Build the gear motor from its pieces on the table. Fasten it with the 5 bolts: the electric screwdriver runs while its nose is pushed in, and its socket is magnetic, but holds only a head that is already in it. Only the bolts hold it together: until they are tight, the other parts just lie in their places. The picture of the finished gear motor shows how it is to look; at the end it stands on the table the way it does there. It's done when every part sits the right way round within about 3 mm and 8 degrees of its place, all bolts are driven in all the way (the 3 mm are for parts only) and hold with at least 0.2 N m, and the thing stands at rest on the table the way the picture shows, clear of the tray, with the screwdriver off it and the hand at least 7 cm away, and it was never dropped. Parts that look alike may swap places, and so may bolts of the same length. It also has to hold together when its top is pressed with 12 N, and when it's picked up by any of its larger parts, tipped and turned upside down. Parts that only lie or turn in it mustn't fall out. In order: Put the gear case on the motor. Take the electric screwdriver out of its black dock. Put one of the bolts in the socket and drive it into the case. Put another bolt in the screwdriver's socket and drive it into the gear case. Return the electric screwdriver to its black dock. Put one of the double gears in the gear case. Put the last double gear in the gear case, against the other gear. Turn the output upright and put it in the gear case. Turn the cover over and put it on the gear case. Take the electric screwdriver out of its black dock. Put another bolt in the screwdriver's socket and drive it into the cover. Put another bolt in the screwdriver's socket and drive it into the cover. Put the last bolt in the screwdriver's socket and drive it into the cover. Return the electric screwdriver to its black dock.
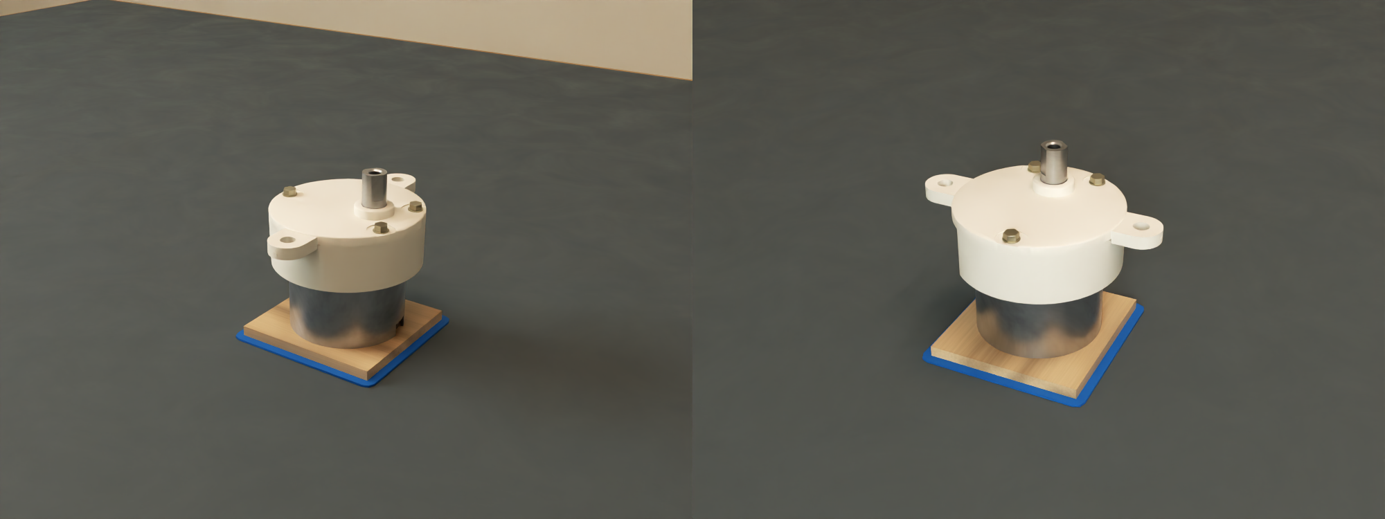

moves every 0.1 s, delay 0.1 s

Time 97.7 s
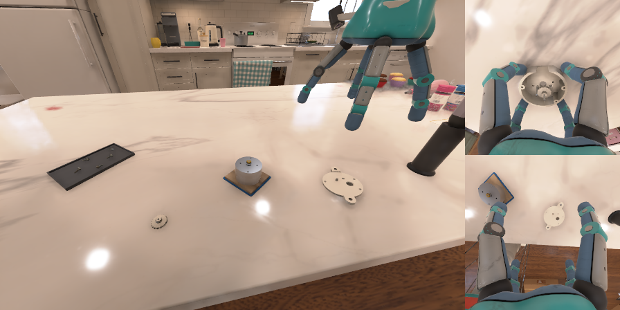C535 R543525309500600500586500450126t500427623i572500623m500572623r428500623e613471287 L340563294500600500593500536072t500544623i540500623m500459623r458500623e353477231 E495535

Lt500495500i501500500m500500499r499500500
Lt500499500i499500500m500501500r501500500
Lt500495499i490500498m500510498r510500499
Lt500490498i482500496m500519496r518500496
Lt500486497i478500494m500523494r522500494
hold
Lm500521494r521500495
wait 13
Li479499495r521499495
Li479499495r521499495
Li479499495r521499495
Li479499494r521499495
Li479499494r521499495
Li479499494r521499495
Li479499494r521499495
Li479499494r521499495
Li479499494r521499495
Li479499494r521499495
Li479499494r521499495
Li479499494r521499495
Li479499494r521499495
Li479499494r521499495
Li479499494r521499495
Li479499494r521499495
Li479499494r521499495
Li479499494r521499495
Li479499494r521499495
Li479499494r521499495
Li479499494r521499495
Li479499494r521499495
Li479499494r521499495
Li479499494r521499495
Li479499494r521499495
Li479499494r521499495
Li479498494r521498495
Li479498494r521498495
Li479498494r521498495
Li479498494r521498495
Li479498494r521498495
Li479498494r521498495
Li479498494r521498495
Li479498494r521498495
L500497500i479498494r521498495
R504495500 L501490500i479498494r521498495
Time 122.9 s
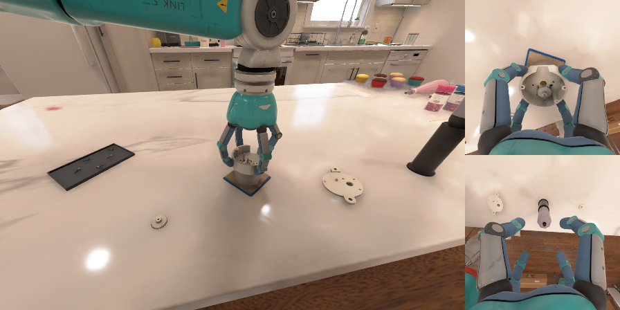C535 R606496320500600500586500450074t500456623i543500623m500543623r457500623e637456256 L506553314499600500593501536064t500540623i538500623m500463623r461500623e440488287 E495535

L500498499i479495494m500521494r521495494
Li479495494r521495494
L500499499i479495494m500522493r521495494
Li479495494m500521494r521495495
Li479495494r521495495
Li479495494r521495494
Li479495494r521495494
Li479495494r521495494
Li479495494r521495494
Li479495494r521495494
L500499499500499500500i479495494r521495494
Li479495494r521495494
L500499499500499500500i479495494r521495494
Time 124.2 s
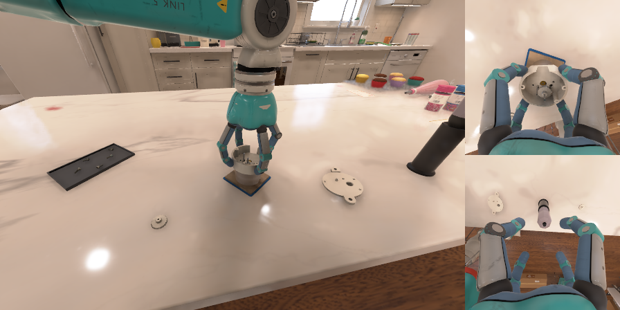C535 R606496320500600500586500450074t500456623i543500623m500543623r457500623e637456256 L506553314499600500593501537064t500540623i538500623m500463623r461500623e440488287 E495535

L500499499500500500500i479495494r521495494
L500499498500502500500i479495494r521495494
L500499498500503500500i479495494r521495494
Li479495494r521495495
Li479495494r521495495
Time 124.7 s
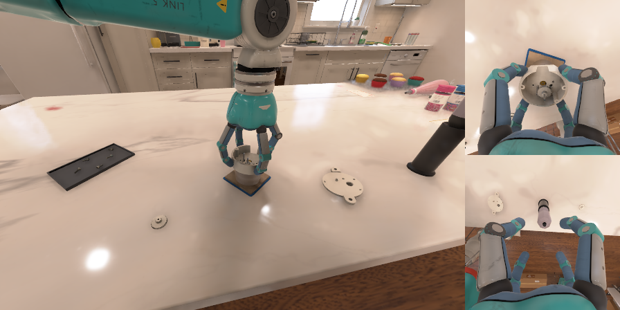C535 R606496320500600500586500450074t500456623i543500623m500543623r457500623e637456256 L506553314499600500594501535064t500540623i538500623m500463623r461500623e440488287 E495535

Li479495494r520495495
L501499499500498500500i479495494r521495495
L501499499500497500500i479495494r521495495
L501499499500497500500i479495494m500520495r521495495
Li479495494r521495494
L500499500500500500500i479495494r521495494
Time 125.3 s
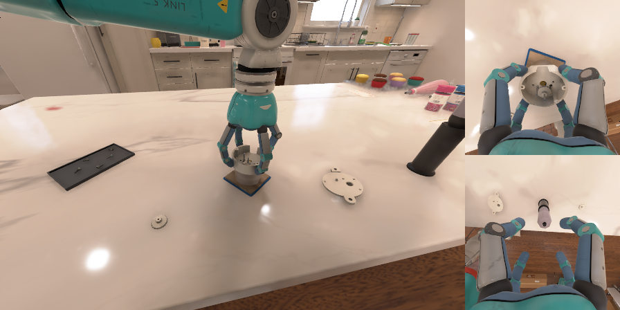C535 R606496320500600500586500450074t500456623i543500623m500543623r457500623e637456256 L506553314499600500592501539064t500540623i538500623m500463623r461500623e440488287 E495535

L500499500500502500500i479495494m500521494r521495495
L500499499500503500500i479495494r521495495
L499499499500503500500i479495494r521495495
Li479495494r521495495
Li479495494m500522493r521495494
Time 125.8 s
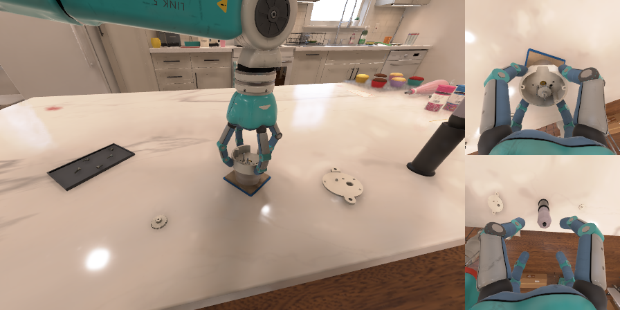C535 R606496320500600500586500450074t500456623i543500623m500543623r457500623e637456256 L506553314499600500594501535064t500540623i538500623m500463623r461500623e440488287 E495535

L500498499500499500500i479495494r521495494
L500499499500498500500i479495494m500521494r521495494
Li479495494m500520495r521495495
Li479495494r521495494
Li479495494r521495494
Li479495494m500522494r521495495
Li479495494r521495495
Li479495494m500521494r521495495
Li479495494r521495494e502487502
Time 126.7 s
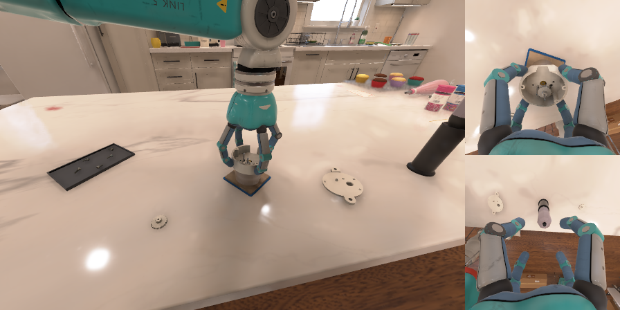C535 R606496320500600500586500450074t500456623i543500623m500543623r457500623e637456256 L506553314499600500593501537064t500540623i538500623m500463623r461500623e440488287 E495535

Li479495494r521495494
Li479495494r521495495
R500499499 Li479495494r521495494
Li479495494r521495495
Li479495494r521495495
Li479495494r521495495
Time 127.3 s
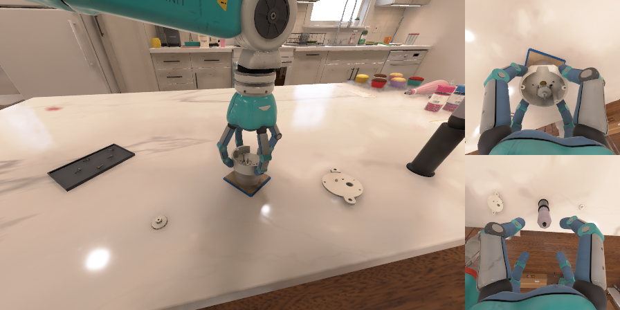C535 R606497320500600500586500450074t500456623i543500623m500543623r457500623e637456256 L506553314499600500593501537064t500540623i538500623m500463623r461500623e440485288 E495535

Li479495494r521495494
Li479495494r521495495
Li479495494r521495495
Li479495494r521495494
Li479495494r521495494
Li479495494r521495495
Li479495494r521495495
Li479495494r521495495
Li479495494r521495494
Li479495494r521495494
Li479495494r521495494
Li479495494r521495495
Li479495494r520495495
Li479495494r520495495
Li479495494r521495494
Li479495494r521495494
Li479495494r520495495
Li479495494r520495495
Li479495494r520495495
Li479495494r521495494
Li479495494r521495494
Li479495494r520495495
Li479495494r520495495
Li479495494r520495495
Li479495494r520495494
Li479495494r520495494
Li479495494r520495495
Li479495494r520495495
Li479495494r520495495
Li479495494r520495495
Li479495494r520495495
Li479495494r520495495
Li479495494r520495495
Li479495494r520495495
Li479495494r520495495
Li479495494r520495495
Li479495494r520495495
L500498499i479495494r520495495
L500498499499501500500i479495494m501521494r520495495
Li479495494r520495495
L500499499i479495494m501521494r520495495
L500500499i479495494m501521494r520495495
L500501498i479495494m501521494r520495495
L500502498i479495494m501521494r520495495
L500499499i479495494m501521494r520495495
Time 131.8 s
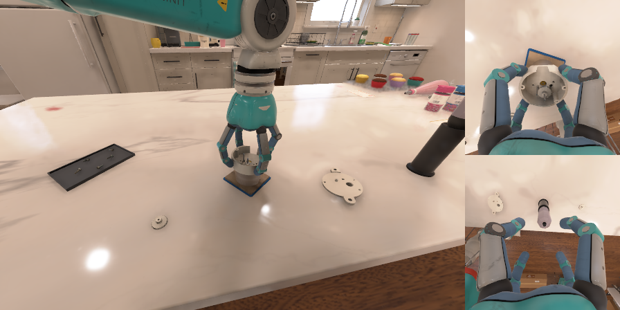C535 R606497320500600500586500450074t500456623i543500623m500543623r457500623e637456256 L506553314499600499593501536064t500540623i538500623m500463623r461500623e440485288 E495535

Li479495494m501521494r520495495
L500499499i479495494m501521494r520495495
Li479495494m501521494r520495495
Li479495494m501521494r520495495
Li479495494m501521494r520495495
Li479495494m501521494r520495495
Li479495494m501521494r520495495
Li479495494m501521494r520495495
Li479495494m501521494r520495495
L500499498500498500500i479495494m501521494r520495495
Li479495494m501521494r520495495
L499499498500499500500i479495494m501521494r520495495
L499499498500500500500i479495494m501521494r520495495
L500499498500502500500i479495494m501522494r520495495
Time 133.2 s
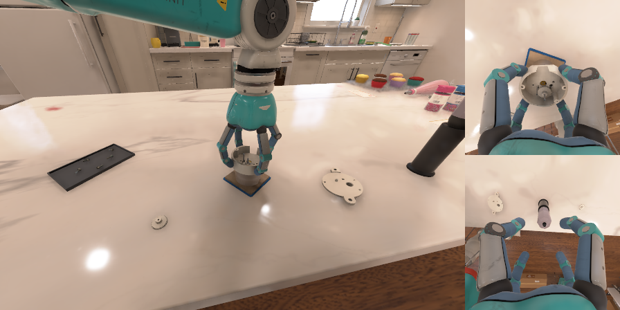C535 R606497320500600500586500450074t500456623i543500623m500543623r457500623e637456256 L506553314499600499593501538064t500540623i538500623m500463623r461500623e440485288 E495535

L500499498500504500500i479495494m501522494r520495495
L500499498500505500500i479495494m501521494r520495495
Li479495494m501521494r520495495
L501499498500500500500i479495494m501521494r520495495
L501499498500497500500i479495494m501521494r520495495
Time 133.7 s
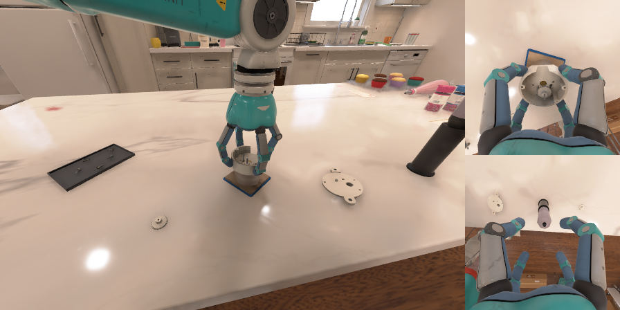C535 R606497320500600500586500450074t500456623i543500623m500543623r457500623e637456256 L506553314499600499594501533064t500540623i538500623m500463623r461500623e440485288 E495535

L501499498500495500500i479495494m501521494r520495495
L501499499499495500500i479495494m501521494r520495495
L501499499499497500500i479495494m501521494r520495495
L500499499i479495494m501521494r520495495
L500499499500502500500i479495494m501520494r520495495
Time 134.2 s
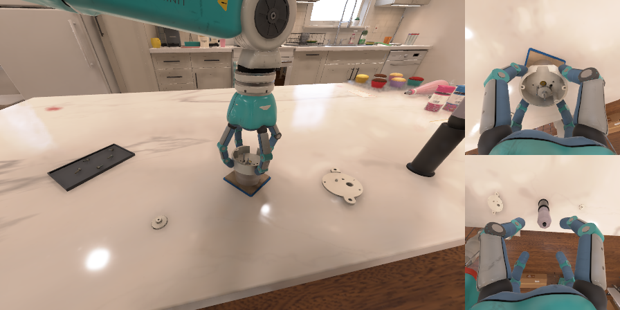C535 R606497320500600500586500450074t500456623i543500623m500543623r457500623e637456256 L506553314499600499592501539064t500540623i538500623m500463623r461500623e440485288 E495535

L499499499500505500500i479495494m501521494r520495495
L499499499500505500500i479495494m501521494r520495495
L499499499500503500500i479495494m501521494r520495495
Li479495494m501521494r520495495
L500499498500499500500i479495494m501521494r520495495
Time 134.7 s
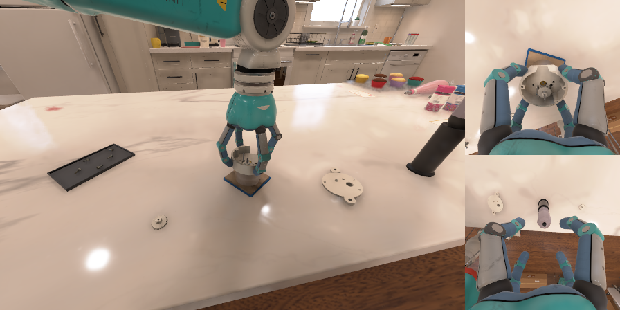C535 R606497320500600500586500450074t500456623i543500623m500543623r457500623e637456256 L506553314499600499594501534064t500540623i538500623m500463623r461500623e440485288 E495535

L500499498500497500500i479495494m501521494r520495495
Li479495494m501521494r520495495
Li479495494m501521494r520495495
Li479495494m501521494r520495495
Li479495494m501521494r520495495
Lt500487497i479495494m501521494r520495495
Li479496494m501521494r520495495
Li479496494m501521494r520495495
Li479496494m501521494r520495495e503492501
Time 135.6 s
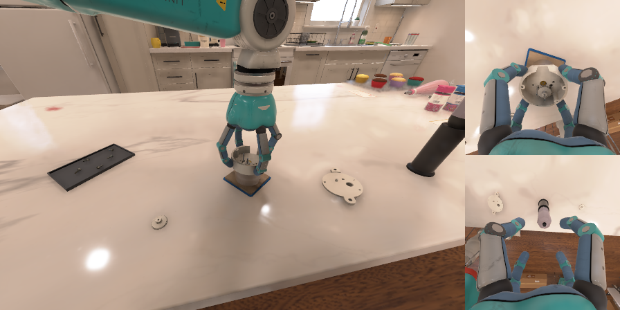C535 R606497320500600500586500450074t500456623i543500623m500543623r457500623e637456256 L506553314499600499593501536064t500540623i538500623m500463623r461500623e440485288 E495535

Li479496494m501521494r520495495
Li479496494m501521494r520495495
Li479496494m501521494r520495495
Li479496494m501521494r520495495
Li479496494m501521494r520495495
Li479496494m501521494r520495495
Li479496494m501521494r520496495
Li479496494m501521494r520496495
Li479496494m501521494r520496495
Li479496494m501521494r520496495
Li479496494m501521494r520496495
Li479496494m501521494r520496495
Li479496494m501521494r520496495
Li479496494m501521494r520496495
Li479496494m501521494r520496495
Li479496494m502521494r520496495
Li479496494m502521494r520496495
Li479496494m502521494r520496495
Li479496494m502521494r520496495
Li479496494m502521494r520496495
Li479496494m502521494r520496495
Li479496494m502521494r520496495
Li479496494m502521494r520496495
Li479496494m502521494r520496495
Li479496494m502521494r520496495
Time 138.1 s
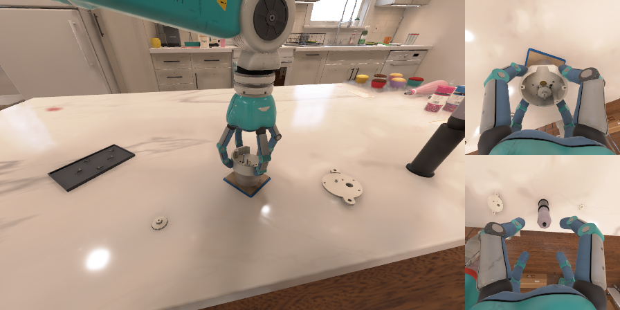C537 R609491327500600500586500450074t500456623i543500623m500543623r457500623e640450263 L508547321499600499593501536064t500540623i538500623m500463623r461500623e443478295 E495535

Li479496494m502521494r520496495
Li479496494m502521494r520496495
Li479496494m502521494r520496495
Li479496494m502521494r520496495
Li479496494m502521494r520496495
Li479496494m502521494r520496495
Li479496494m502521494r520496495
Li479496494m502521494r520496495
Li479496494m502521494r520496495
Li479496494m502521494r520496495
Li479496494m502521494r520496495
Li479496494m502521494r520496495
Li479496494m502521494r520496495
Li479496494m502521494r520496495
Li479496494m502521494r520496495
Li479496494m502521494r520496495
Li479496494m502521494r520496495
Li479496494m502521494r520496495
L501498498500500501500i479496494m502521494r520496495
Li479496494m502521494r520496495
L501499498i479496494m502521494r519496495
L500500498i479496494m502520494r519496495
L500501498i479496494m502520494r519496495
L500502498i479496494m502521494r519496495
L500498499500500500500i479496494m502521494r519496495
Li479496494m502520494r519496495
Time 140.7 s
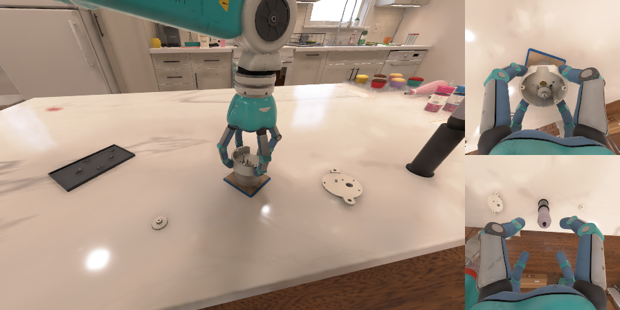C537 R609491328500600500586500450074t500456623i543500623m500543623r457500623e640450263 L508547321498600499593502536064t500540623i538500623m500463623r461500623e444478295 E495535

Li479496494m502521494r519496495
Li478496494m502520494r520496495
Li479496494m502521494r520496495
Li479496494m502521494r520496495
Li479496494m502521494r520496495
Li479496494m502521494r520496495
Li479496494m502521494r520496495
L500499498i479496494m502521494r520496495
L500499498500498500500i479496494m502520494r520496495
L500499498500497500500i479496494m502521494r519496495
Li479496494m502521494r519496495
L500499498500501500500i479496494m502521494r519496495
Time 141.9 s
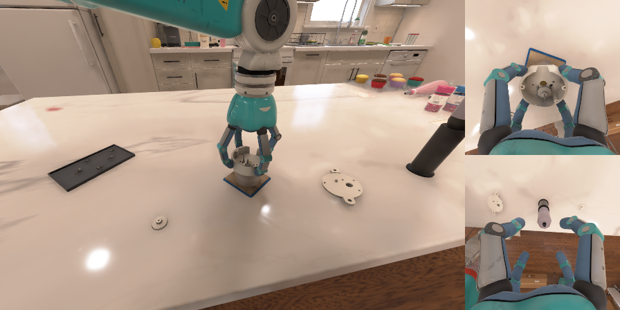C537 R609491327500600500586500450074t500456623i543500623m500543623r457500623e640450263 L509547321499600499592502539064t500540623i538500623m500463623r461500623e444477295 E495535

L500500497500504500500i479496494m502521494r519496495
L500499497500505500500i479496494m502521494r519496495
L500499497500505500500i479496494m502521494r519496495
L501499497499504500500i479496495m502521494r519496496
L501499498499500500500i479496494m502521494r519496495
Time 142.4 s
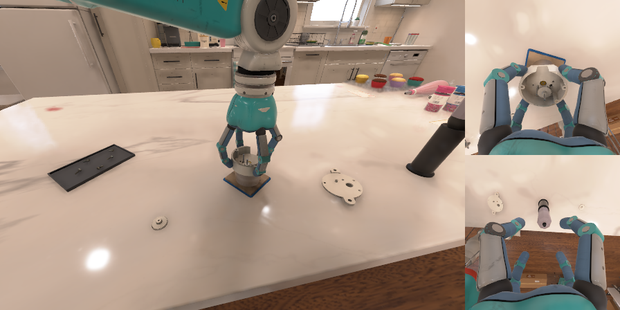C537 R609491327500600500586500450074t500456623i543500623m500543623r457500623e640450263 L508547321499600500595501532064t500540623i538500623m500463623r461500623e443477295 E495535

L502500498500496500500i479496494m502521494r519496495
L502499498500493500500i478496494m502520494r519496495
L501499498500493500500i478496494m502520495r519496496
Li479496494m502520494r519496495
L500499499i479496494m503521494r519496495
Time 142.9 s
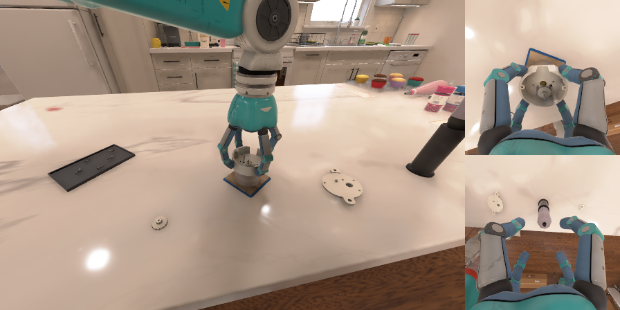C537 R609491327500600500586500450074t500456623i543500623m500543623r457500623e640450263 L509547321498600500592501540064t500540623i538500623m500463623r461500623e444477295 E495535

L500499499499503500500i478496494m503521494r519496495
L499499499499506500500i478496494m503521494r519496495
L499499499500507500500i478496494m503521494r519496495
L499499498500505500500i478496494m503521494r519496496
L499499498500501500500i478496494m503521494r519496496
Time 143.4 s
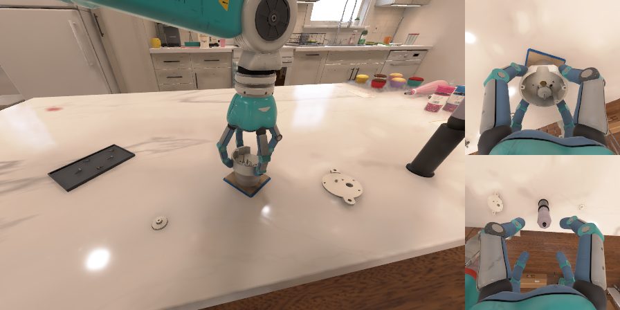C537 R609491327500600500586500450074t500456623i543500623m500543623r457500623e640450263 L508547321499600499595502532064t500540623i538500623m500463623r461500623e444477295 E495535

L500499498500498500500i479496494m503521494r519496496
L500499498500496500500i478496494m503521494r519496495
L500500498500496500500i478496494m503521494r519496495
L500499498i478496494m503521494r519496495
L500499498500501500500i478496494m503521494r519496495
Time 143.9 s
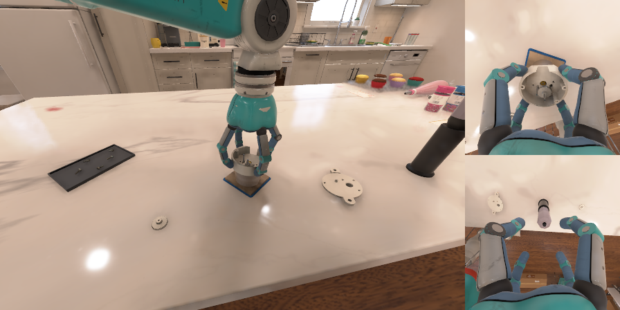C537 R609491327500600500586500450074t500456623i543500623m500543623r457500623e640450263 L509547321499600500593501537064t500540623i538500623m500463623r461500623e443477295 E495535

Li479496494m503521494r519496495
Li479496494m503521494r519496495
Li479496494m503521494r519496495
Li478496494m503521494r519496496
Li478496494m503521494r519496496e502495500
Li479496494m503521494r519496495
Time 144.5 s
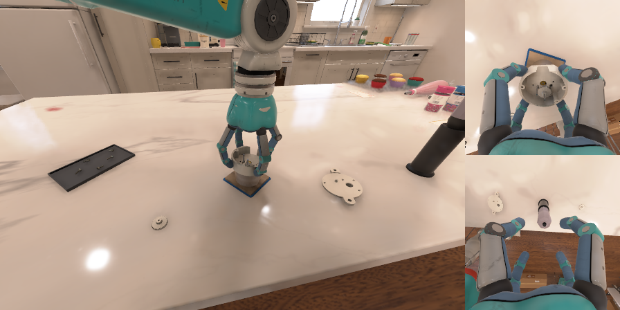C537 R609491327500600500586500450074t500456623i543500623m500543623r457500623e640450263 L509547321499600500593501536064t500540623i538500623m500463623r461500623e443477295 E495535

Li478496494m503521494r519496495
Li478496494m503521494r519496495
Li479496494m503521494r519496495
Li479496494m503521494r519496495
Li479496494m503521494r519496495
Li479496494m503521494r519496496
Li478496494m503521494r519496496
Li478496494m503521494r519496496
Li478496494m503521494r519496495
Li479496494m503521494r519496495
Li479496494m503521494r519496495
Li478496494m503521494r519496495
Li478496494m503521494r519496495
Li479496494m503521494r519496495
Li479496494m503521494r519496495
Li479496494m503521494r519496495
Li478496494m503521494r519496496
Li478496494m503521494r519496496
Li479496494m503521494r519496495
Li479496494m503521494r519496495
Li478496494m503521494r519496495
Li478496494m503521494r519496496
Li479496494m503521494r519496495
Li479496494m503521494r519496495
Li478496494m503521494r519496495
Li478496494m503521494r519496496
Li479496494m503521494r519496495
Li479496495m503521494r519496496
Li479497494m503521494r519496495
Li478497494m503521494r519496496
Li478497494m503521494r519496496
Li479497494m503521494r519496495
Li479497494m503521494r519496495
Li478497494m503521494r519496495
Li478497494m503521494r519497496
Li479497494m503521494r519497495
Li479497494m503521494r519497495
Li479497494m503521494r519497495
Li478497494m503521494r519497496
Li478497494m503521494r519497496
Li479497494m503521494r519497495
Li479497494m503521494r519497495
L500498498499499500500i478497494m503521494r519497495
Li478497494m503521494r519497495
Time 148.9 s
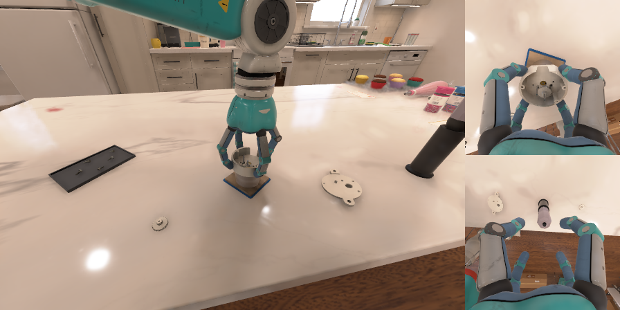C537 R609492327500600500586500450074t500456623i543500623m500543623r457500623e640451263 L509548321499600499593501536064t500540623i538500623m500463623r461500623e444477295 E495535

L501499498i479497494m503521494r519497495
L501500498i479497495m503521494r519497496
L501501498i479497494m503521494r519497495
Li479497494m504521494r519497495
L500498499i479497494m504520494r519497495
Li479497495m504520495r519497496
Li478497494m504521494r519497496
Li478497494m504521494r519497496
Li478497494m504521494r519497495
